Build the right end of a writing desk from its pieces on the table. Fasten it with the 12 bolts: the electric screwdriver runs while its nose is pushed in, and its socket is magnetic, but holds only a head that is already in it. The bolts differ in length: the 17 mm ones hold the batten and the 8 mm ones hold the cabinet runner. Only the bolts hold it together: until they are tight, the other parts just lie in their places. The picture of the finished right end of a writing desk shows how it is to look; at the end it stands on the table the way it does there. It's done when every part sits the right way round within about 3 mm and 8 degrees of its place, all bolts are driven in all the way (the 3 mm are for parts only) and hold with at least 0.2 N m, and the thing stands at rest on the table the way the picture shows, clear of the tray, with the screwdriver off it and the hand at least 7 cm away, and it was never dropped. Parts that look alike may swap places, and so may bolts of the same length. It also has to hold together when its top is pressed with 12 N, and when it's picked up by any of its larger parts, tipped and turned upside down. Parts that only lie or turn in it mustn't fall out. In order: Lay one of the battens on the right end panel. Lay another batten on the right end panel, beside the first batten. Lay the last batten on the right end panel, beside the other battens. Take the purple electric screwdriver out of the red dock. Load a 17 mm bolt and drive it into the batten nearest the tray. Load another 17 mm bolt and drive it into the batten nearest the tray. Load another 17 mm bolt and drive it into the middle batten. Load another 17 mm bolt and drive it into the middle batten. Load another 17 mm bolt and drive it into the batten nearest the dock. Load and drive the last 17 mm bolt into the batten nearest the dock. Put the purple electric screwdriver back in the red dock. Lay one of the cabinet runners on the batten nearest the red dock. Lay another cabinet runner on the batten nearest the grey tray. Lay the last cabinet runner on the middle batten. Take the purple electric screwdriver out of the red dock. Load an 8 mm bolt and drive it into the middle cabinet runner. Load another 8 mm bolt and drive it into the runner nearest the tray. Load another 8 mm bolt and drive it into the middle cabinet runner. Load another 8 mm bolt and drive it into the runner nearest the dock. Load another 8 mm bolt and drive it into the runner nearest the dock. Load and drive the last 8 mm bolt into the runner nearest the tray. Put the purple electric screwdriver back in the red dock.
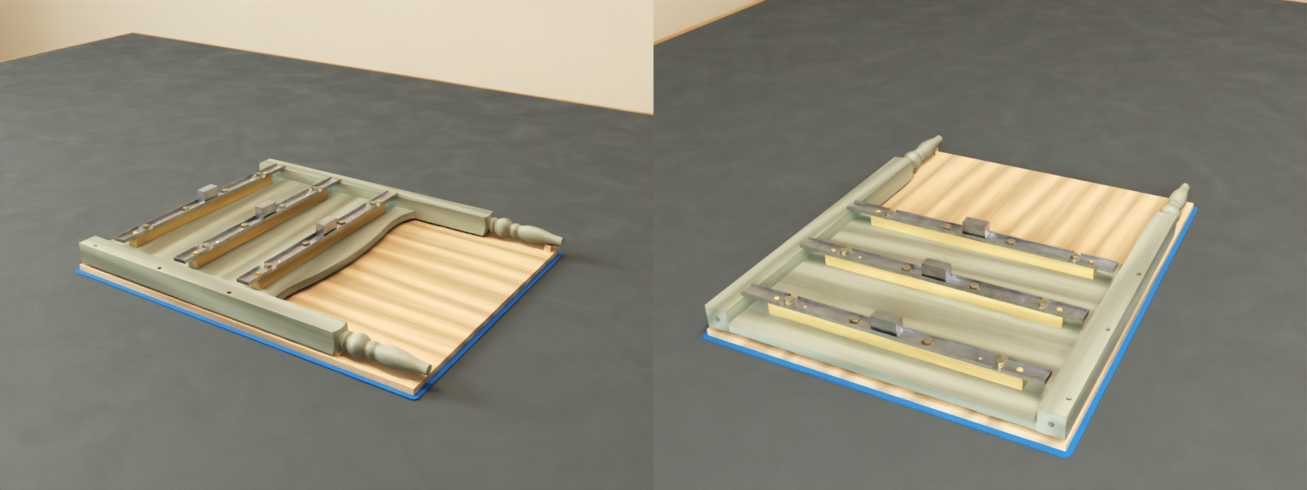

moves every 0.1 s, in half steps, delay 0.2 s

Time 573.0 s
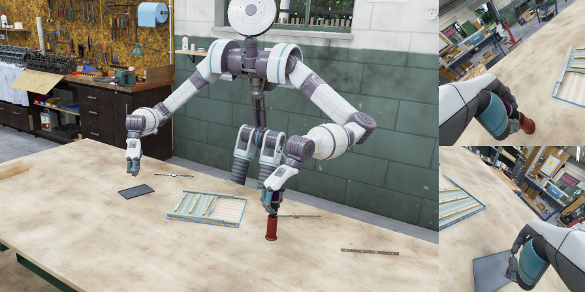C519 R404687682500600499492499400000t524544633i527573636m508554593e417648820 L555675587501600504573497569023t522470652i533427654m509425654e660621676

L501498503500500500500e495516506
hold
L500500500
L498500499
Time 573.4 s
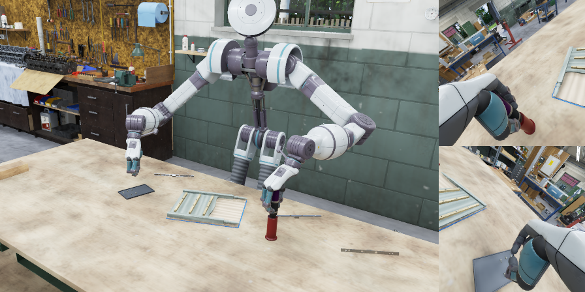C519 R405687682500600499492499400000t524544633i527573636m508554593e417648820 L555675587500600503573498569023t522470652i533427654m509425654e660623677

Lt503463487
L496498498
L496498498
L496500498
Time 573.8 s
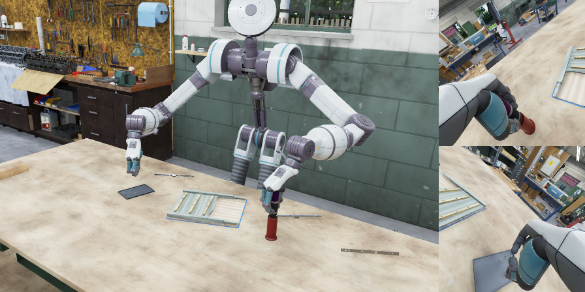C519 R405687682500600499492499400000t524544633i527573636m508554593e417648820 L555675587500600503573497569023t522470652i533427654m509425654e659623677

hold
hold
L498502499
hold
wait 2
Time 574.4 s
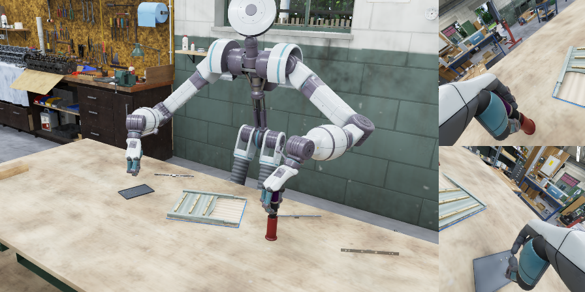C519 R405686682500600499492499400000t524544633i527573636m508554593e417648820 L555676587501600504573497569023t522470652i533427654m509426654e659623677

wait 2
Lm498520490
L498500499
L498498499m499520490
Lt501477494i499508497m501512494
Lt500496499i500501499m501502499
